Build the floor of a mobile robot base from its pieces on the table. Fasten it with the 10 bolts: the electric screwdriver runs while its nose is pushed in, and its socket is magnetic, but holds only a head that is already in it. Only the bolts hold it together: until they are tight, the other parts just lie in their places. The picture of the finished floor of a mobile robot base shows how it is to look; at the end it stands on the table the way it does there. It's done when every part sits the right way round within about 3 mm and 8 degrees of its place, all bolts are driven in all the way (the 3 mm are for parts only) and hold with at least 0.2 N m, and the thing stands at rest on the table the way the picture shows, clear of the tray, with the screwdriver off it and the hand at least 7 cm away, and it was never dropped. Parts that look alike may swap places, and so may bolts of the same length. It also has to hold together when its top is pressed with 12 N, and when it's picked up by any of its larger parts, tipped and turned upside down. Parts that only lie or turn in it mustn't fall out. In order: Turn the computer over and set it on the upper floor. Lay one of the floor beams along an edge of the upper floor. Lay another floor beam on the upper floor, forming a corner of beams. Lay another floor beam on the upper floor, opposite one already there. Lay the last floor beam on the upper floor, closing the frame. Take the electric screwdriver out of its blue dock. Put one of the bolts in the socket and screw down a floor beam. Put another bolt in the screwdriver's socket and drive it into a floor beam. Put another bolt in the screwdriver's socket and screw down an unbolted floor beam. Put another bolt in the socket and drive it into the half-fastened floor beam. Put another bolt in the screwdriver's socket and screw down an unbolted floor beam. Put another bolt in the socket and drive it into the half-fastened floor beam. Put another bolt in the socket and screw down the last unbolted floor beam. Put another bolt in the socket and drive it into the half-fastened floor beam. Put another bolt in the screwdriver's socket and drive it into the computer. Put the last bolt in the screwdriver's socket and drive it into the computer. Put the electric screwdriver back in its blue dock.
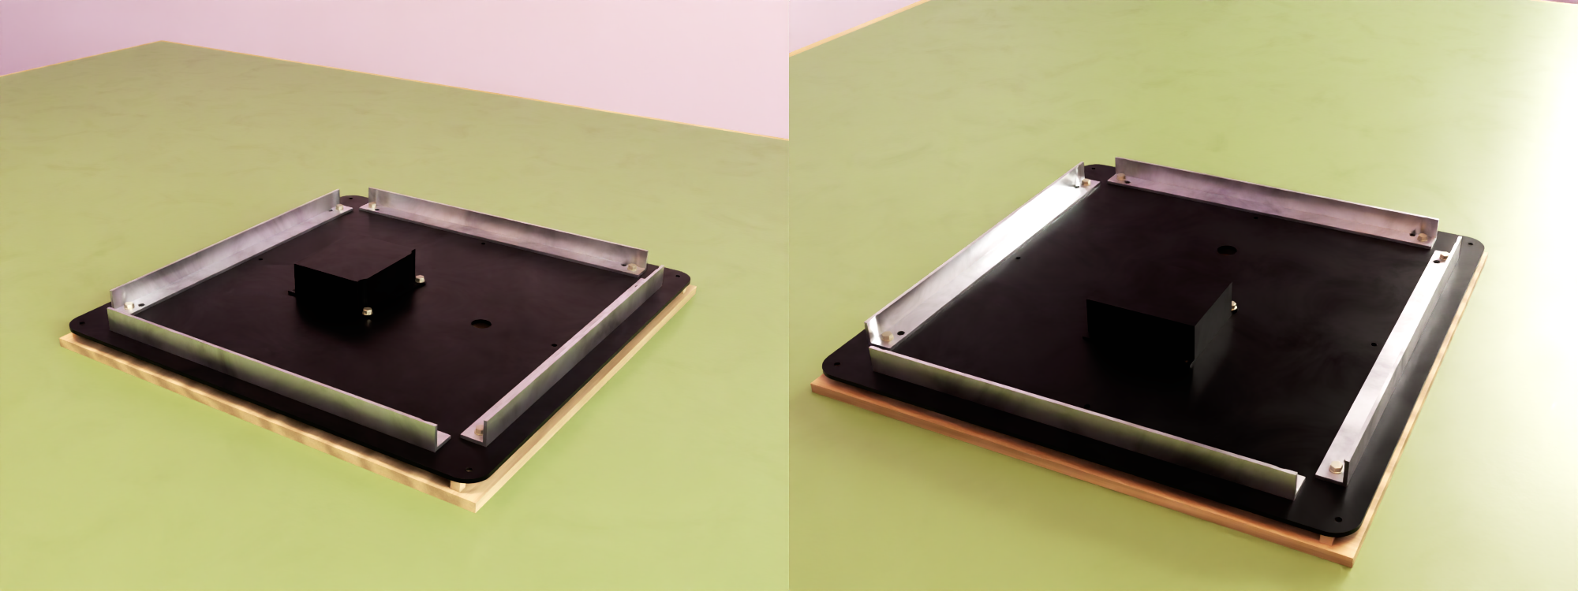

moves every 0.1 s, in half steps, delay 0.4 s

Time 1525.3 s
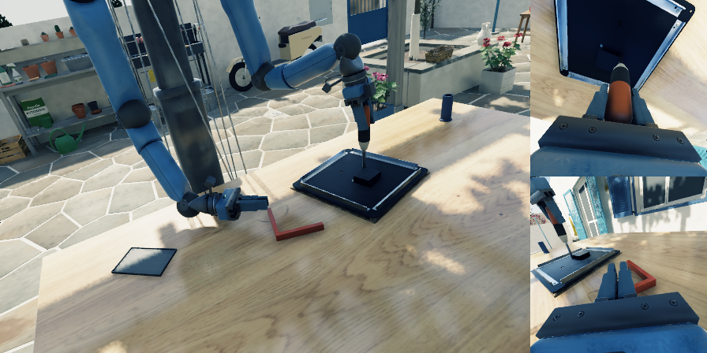C529 R479631441598500482482500402008e387570490 L558605486518597486561500579038e487569541

hold
hold
hold
hold
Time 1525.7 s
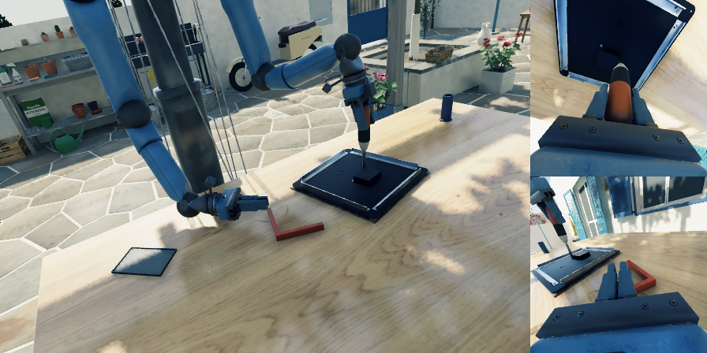C529 R479631441598500482482500402008e387570490 L558605486518597486561500579038e487569541

hold
hold
hold
hold
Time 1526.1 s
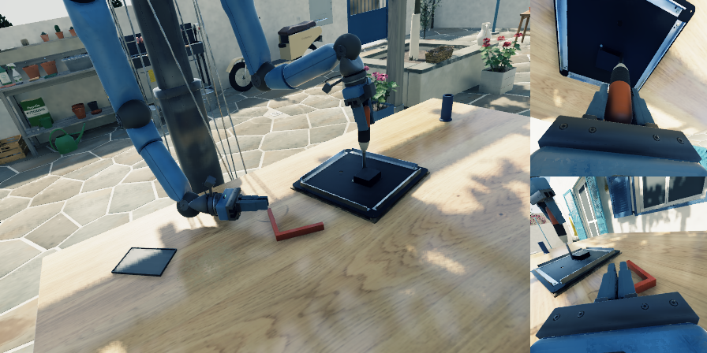C529 R479631441598500482482500402008e387570490 L558605486518597486561500579038e487569541

hold
hold
hold
hold
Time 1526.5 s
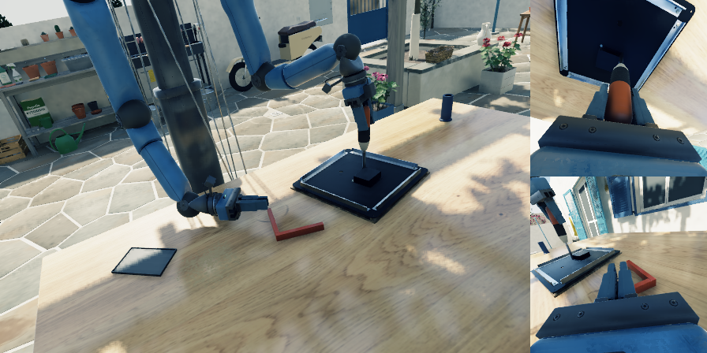C529 R479631441598500482482500402008e387570490 L558605486518597486561500579038e487569541

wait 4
L502502499
L502498499
L502496499
L504496499
L504496499
L502498499
L502500499
L502506499
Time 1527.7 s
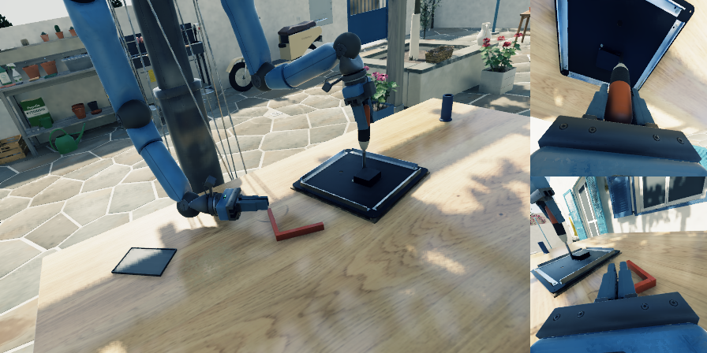C529 R479631441598500482482500402008e387570490 L558604486518597486561500579038e487569541

L502510499
L502512499
hold
hold
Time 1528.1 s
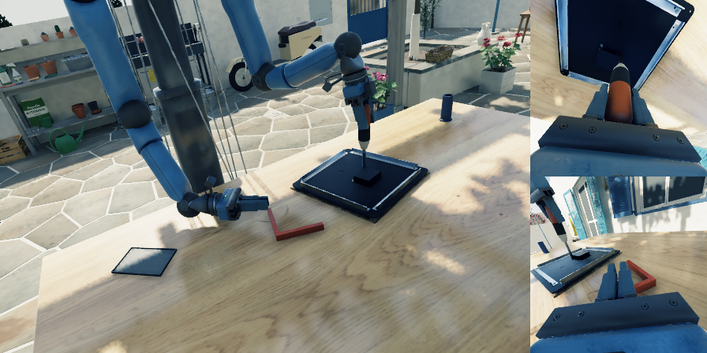C529 R479631441598500482482500402008e387570491 L558604486518597486561500579038e487569541

hold
hold
hold
hold
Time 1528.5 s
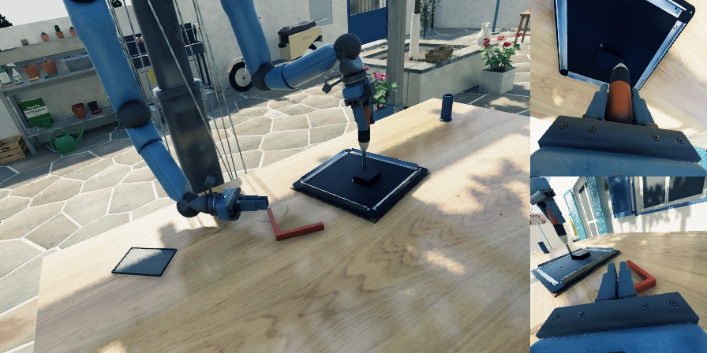C529 R479631441598500482482500402008e387570490 L558605486518597486561500579038e487569541

hold
hold
hold
hold
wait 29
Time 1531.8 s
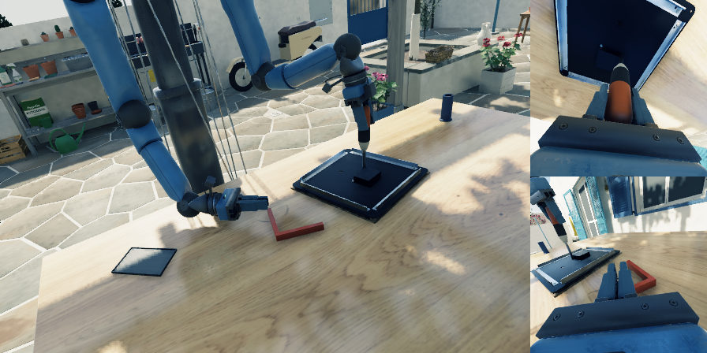C529 R479631441598500482482500402008e387570490 L558605486518597486561500579038e487569541

hold
hold
hold
hold
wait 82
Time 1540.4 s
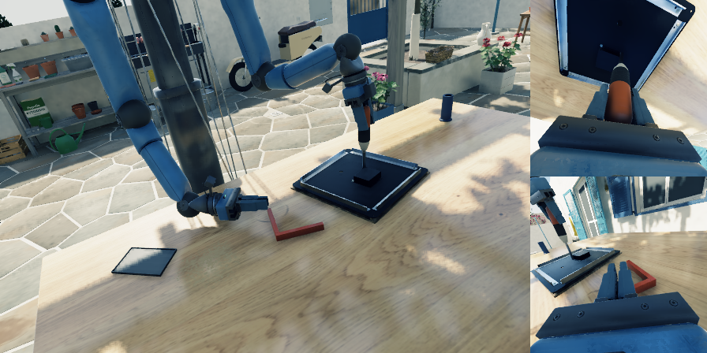C529 R479631441598500482482500402008e387570490 L558605486518597486561500579038e487569541

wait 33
L502508499
hold
hold
hold
hold
hold
hold
hold
hold
hold
hold
hold
hold
hold
hold
hold
R502496499 L502502499
R502486499 L502492499
R501468502 L501482497
R501444502 L501470497
R499428503 L510454509497496497500
R499422503 L527450528497492497500
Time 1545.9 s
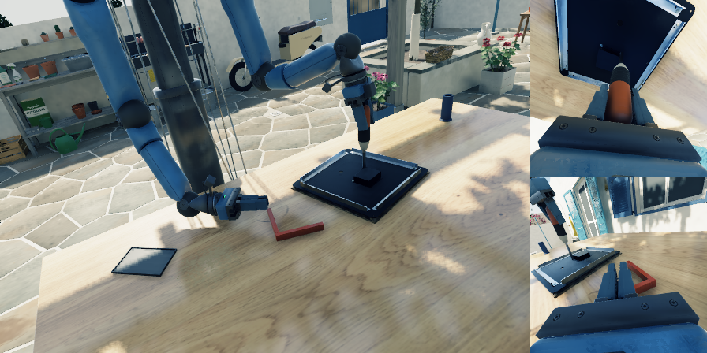C529 R479629441598500482482500402008e385570492 L558604486518597486561500579038e487569541

R498432501 L547454547499488496500
R500454500 L561466563500484500500
R500476500 L574476569500482500500
R500490500 L576480570500482500500
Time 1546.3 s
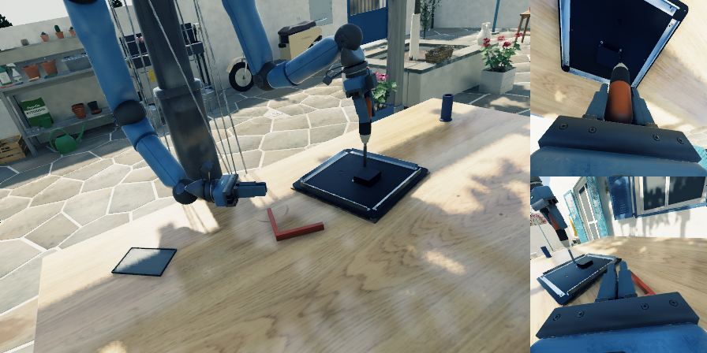C529 R479617441598501482482500402008e379571500 L560598487519597486560500580038e488568540

L576478570500480500500
R498498501 L575476571502480499500
L573476572502480499500
L573478572500480500500
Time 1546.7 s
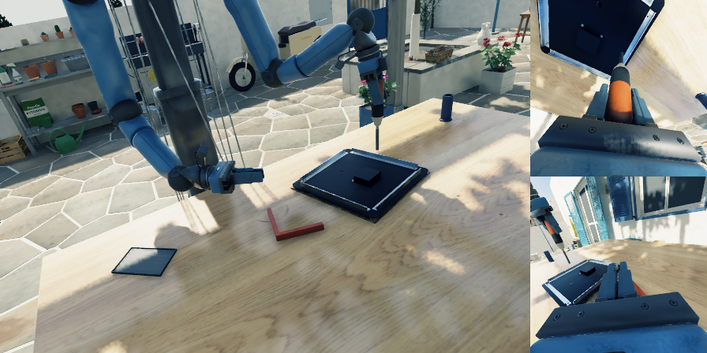C529 R479609441598501482482500402008e374571505 L575591501521597488549500587038e495567541

L572478570500482500500
L571478568502482499500
L572476570501480497500
L570474570499480498500
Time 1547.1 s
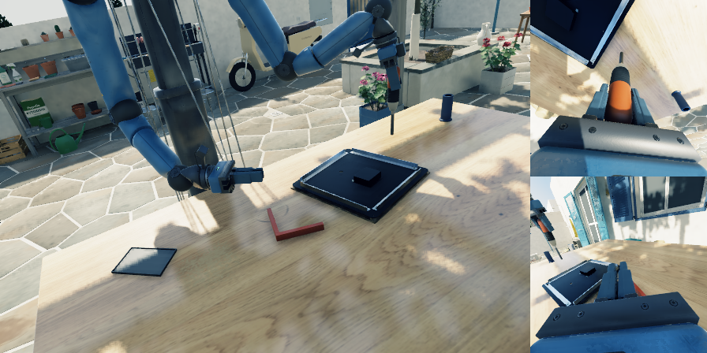C529 R479608441598500482482500402008e374571505 L593586519523597492534500594038e510562543

L570474570500482500500
L573476572500482500500
L573476572499480498500
L570476570501480497500
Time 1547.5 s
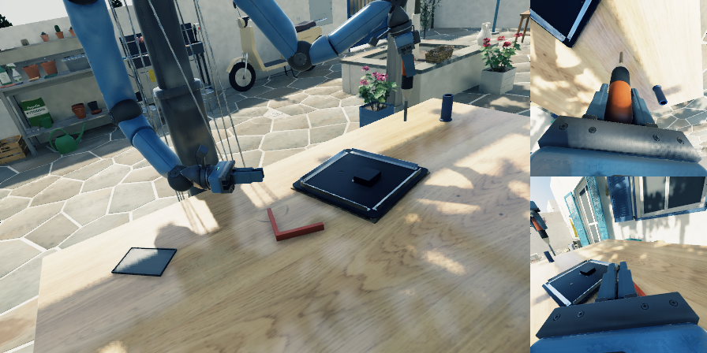C529 R479608441598500482482500402008e374571505 L610582535524597495520500598038e522555547

L567476567502482499500
L562476560500484500500
L549480548499486498500
L533486533499492498500
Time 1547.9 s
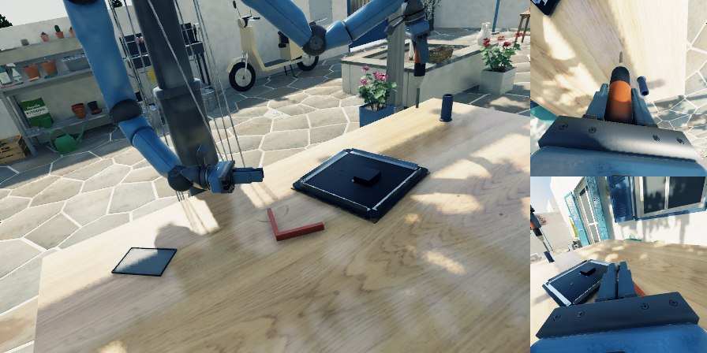C529 R479608441598500482482500402008e374571505 L624578549524597498507500600038e532548551

L517490517500496500500
hold
hold
hold
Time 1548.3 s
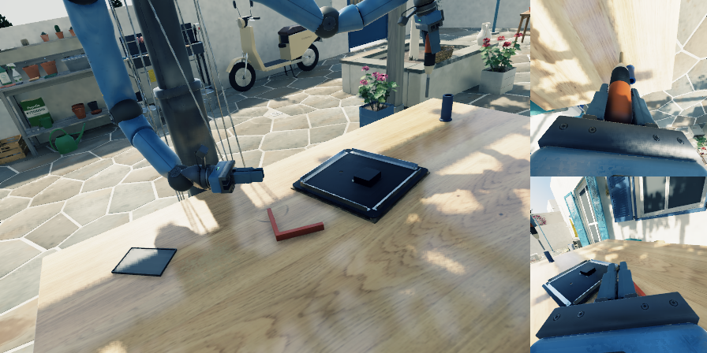C529 R479608441598500482482500402008e374571505 L637575562524597501495500600038e545534557

hold
L500496500
hold
hold
